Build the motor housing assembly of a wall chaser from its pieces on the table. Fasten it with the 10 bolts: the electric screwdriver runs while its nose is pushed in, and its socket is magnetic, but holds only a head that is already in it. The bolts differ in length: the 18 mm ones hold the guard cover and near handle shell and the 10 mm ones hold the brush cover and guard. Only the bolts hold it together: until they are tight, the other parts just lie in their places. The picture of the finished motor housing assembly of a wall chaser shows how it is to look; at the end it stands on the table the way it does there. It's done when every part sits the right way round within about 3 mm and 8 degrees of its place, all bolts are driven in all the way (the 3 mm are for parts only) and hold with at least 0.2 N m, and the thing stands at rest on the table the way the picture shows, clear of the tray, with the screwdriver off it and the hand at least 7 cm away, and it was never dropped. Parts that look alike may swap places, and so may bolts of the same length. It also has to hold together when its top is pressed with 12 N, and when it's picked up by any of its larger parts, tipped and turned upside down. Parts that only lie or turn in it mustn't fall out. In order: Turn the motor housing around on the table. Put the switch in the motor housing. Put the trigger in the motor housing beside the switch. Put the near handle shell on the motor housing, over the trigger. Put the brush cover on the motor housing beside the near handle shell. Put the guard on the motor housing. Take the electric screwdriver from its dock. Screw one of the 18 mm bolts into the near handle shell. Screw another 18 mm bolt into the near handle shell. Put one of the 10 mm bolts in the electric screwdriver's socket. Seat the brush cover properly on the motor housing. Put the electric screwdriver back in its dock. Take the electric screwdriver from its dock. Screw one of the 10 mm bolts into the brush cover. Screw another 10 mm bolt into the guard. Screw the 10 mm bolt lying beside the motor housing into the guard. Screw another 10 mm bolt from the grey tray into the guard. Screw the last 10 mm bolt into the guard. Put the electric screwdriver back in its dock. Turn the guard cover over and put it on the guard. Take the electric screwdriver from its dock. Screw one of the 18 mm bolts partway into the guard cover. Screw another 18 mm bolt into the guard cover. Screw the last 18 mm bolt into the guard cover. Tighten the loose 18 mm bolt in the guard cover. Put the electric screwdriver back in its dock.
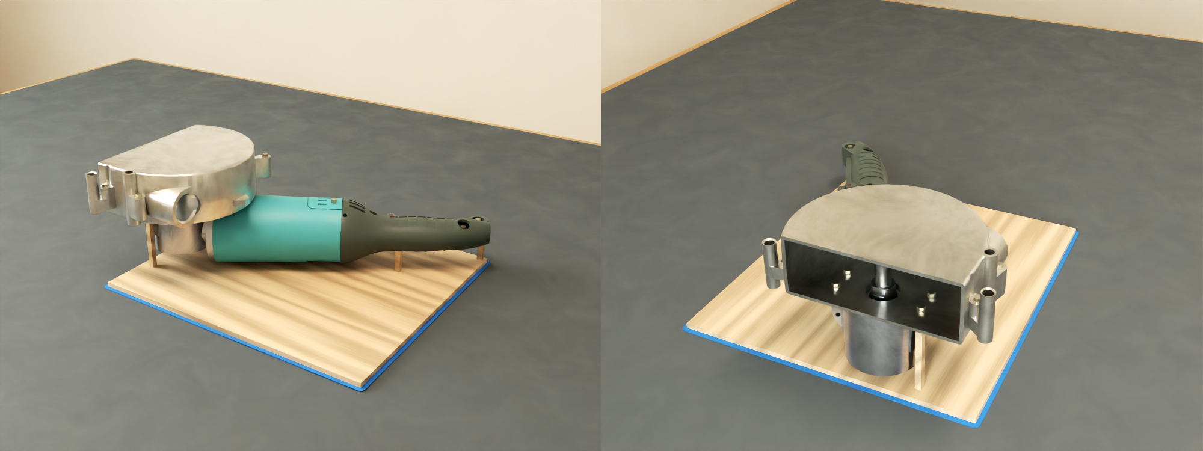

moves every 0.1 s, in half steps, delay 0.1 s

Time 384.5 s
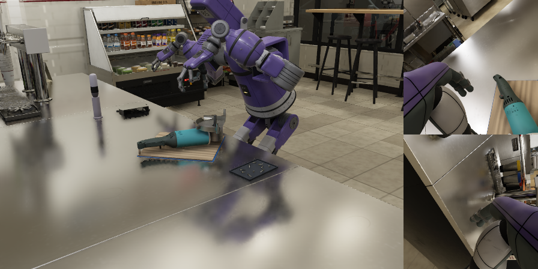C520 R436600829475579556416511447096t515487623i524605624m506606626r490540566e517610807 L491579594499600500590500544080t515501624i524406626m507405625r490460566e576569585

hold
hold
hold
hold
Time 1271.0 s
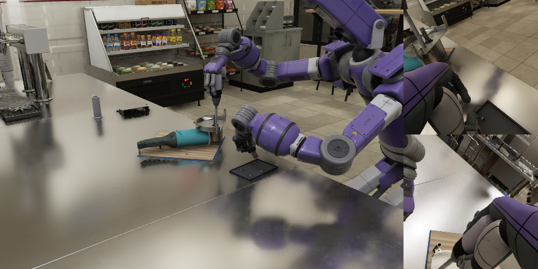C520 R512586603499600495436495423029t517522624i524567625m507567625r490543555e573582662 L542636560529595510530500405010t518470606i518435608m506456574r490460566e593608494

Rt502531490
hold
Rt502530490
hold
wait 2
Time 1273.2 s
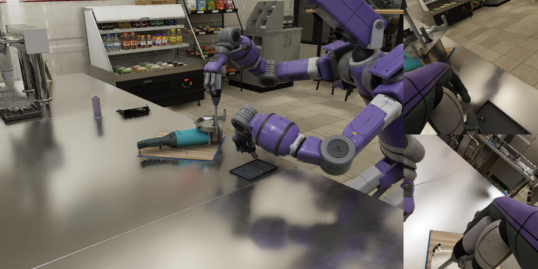C520 R512585603499600495436496423029t515523624i524567625m506567625r490543555e573582661 L542636560529595510530500405010t518470606i518435608m506456574r490460566e593608494

R502484499
R500484500
R500482500
R500480500
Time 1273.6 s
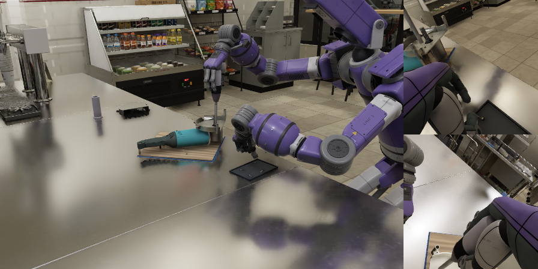C520 R512581603499600495436496423029t515523624i524567625m506567625r490543555e572579661 L542636560529595510530500405010t518470606i518435608m506456574r490460566e593608494

R498480501
R498486501
hold
hold
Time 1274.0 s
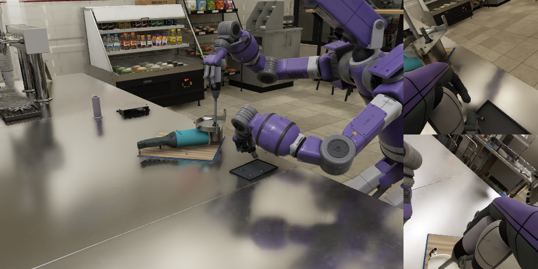C520 R512579603499600495436496423029t515523624i524567625m506567625r490543555e571578660 L542636560529595510530500405010t518470606i518435608m506456574r490460566e593608494

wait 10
Rt504530490
hold
hold
Rt503530490
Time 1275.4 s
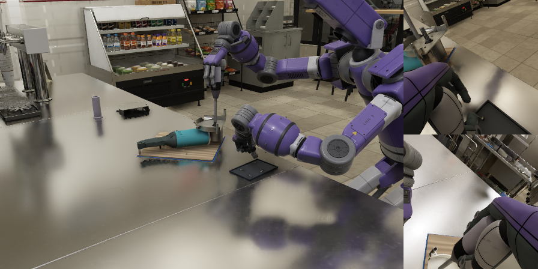C520 R512579603499600495436496423029t515523624i524567625m506567625r490543555e571578660 L542636560529595510530500405010t518470606i518435608m506456574r490460566e593608494

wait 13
Rt502530490
hold
hold
Rt503530490
hold
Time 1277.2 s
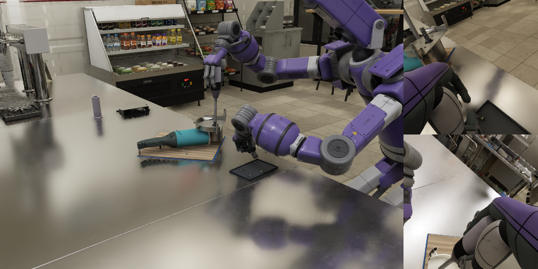C520 R512579603499600495436496423029t515523624i524567625m506567625r490543555e571578660 L542636560529595510530500405010t518470606i518435608m506456574r490460566e593608494

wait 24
Rt504530490
hold
Rm500488496
Rt503530490
hold
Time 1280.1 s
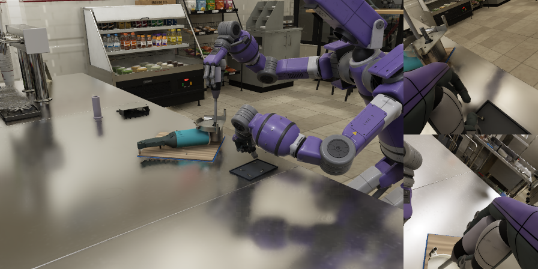C520 R512579603499600495436496423029t516523624i524567625m506567625r490543555e571578660 L542636560529595510530500405010t518470606i518435608m506456574r490460566e593608494

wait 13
Rt502530490
hold
hold
Rt503530490m500487495
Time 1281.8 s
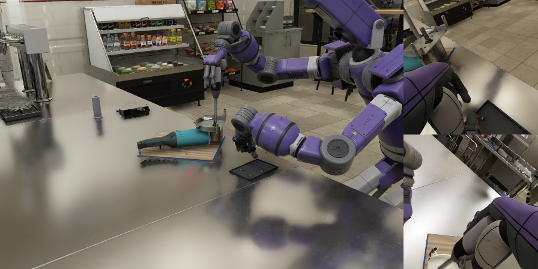C520 R512579603499600495436496423029t515523624i524567625m506568625r490543555e571578660 L542636560529595510530500405010t518470606i518435608m506456574r490460566e593608494

hold
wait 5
L502500499498496505500t500499500i500501500
L506502498495488510500t500496499i500504499m500500499r500500499
Rt504530490 L511506496490478519500t501492497i501508497m500500497r500500497
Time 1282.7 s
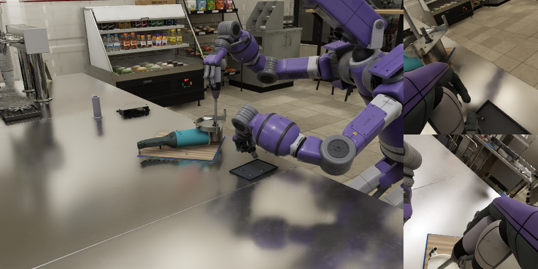C520 R512579603499600495436496423029t515523624i524567625m506568625r490543555e571578660 L542636560528596510531500405010t518470606i518435608m506456574r490460566e593608493

L515508494486470526500t501488495i502511495
L518512496487468528500t501489495i502509495m500500497r500500497
L516516498487470528500t499505503i499495503m500500502r500500503
L511516500490480521500
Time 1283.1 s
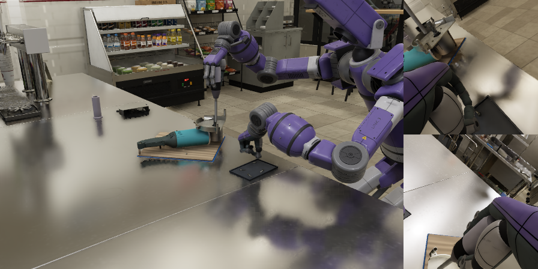C520 R512579603499600495436495423029t515523624i524567625m506568625r490543555e571578660 L545638559507600503552499415000t518459602i520446603m507456571r490460562e603612485

L506516500495490510500
L502514499m500500502
L501510502
L501506502
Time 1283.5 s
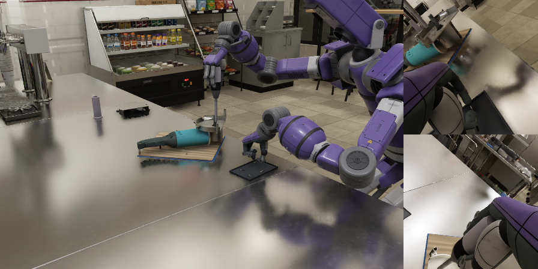C520 R512579603499600495436496423029t515523624i524567625m506568625r490543555e571578660 L546641559500600500559500419005t517467606i518439608m507456574r490460566e605614485

L500504500
hold
hold
hold
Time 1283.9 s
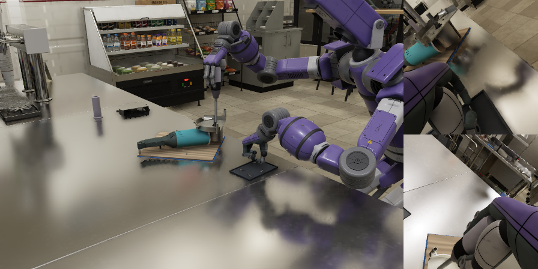C520 R512579603499600495436496423029t515523624i524567625m506568625r490543555e571578660 L546642559500600500558500419005t517467606i518438608m507456575r490460566e605614485

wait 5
L500502500
L500504500
L500506500
L499506498
hold
